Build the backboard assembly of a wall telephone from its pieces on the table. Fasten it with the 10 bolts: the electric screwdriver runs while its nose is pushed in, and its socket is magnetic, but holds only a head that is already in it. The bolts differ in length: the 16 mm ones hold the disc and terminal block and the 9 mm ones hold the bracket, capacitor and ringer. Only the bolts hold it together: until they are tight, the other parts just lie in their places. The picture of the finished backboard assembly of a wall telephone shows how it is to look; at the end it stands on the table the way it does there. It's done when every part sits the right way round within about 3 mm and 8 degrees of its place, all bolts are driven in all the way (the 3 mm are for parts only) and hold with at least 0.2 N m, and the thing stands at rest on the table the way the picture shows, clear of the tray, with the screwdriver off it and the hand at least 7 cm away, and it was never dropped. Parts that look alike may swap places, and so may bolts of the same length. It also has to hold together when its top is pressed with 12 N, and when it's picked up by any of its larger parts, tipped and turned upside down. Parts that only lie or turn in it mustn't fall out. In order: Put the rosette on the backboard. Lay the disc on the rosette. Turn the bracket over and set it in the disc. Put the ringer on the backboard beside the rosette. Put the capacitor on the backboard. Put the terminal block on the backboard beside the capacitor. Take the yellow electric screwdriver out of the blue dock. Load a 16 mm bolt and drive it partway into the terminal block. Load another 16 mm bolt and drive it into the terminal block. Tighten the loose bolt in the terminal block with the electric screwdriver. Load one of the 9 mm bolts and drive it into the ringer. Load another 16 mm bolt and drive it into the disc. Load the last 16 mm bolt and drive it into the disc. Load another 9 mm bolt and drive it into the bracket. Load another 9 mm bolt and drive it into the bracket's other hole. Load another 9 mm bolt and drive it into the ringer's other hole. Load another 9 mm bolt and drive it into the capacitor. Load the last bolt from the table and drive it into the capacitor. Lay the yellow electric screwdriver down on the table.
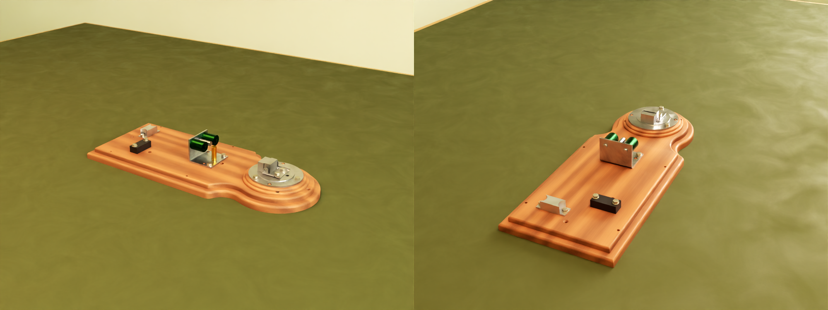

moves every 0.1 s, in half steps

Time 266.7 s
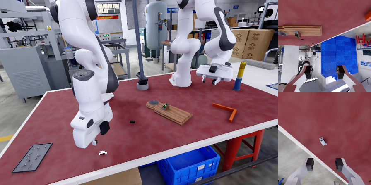C526 R450608365500600500537500593045e422481448 L599586447443557441571500430049e594464540

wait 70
R502502500500498500500
R502510498500490500500
R502520498500480500477
R500530496502466500500
R502538496502454498500
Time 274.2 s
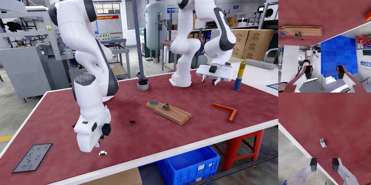C526 R451613364500600501518499598024e421483446 L599586447443557441571500430049e594464540

R502542494500450498500
R502538496500454500500
R500528496500466500500
R500520498500480498500
R500510498500492498500
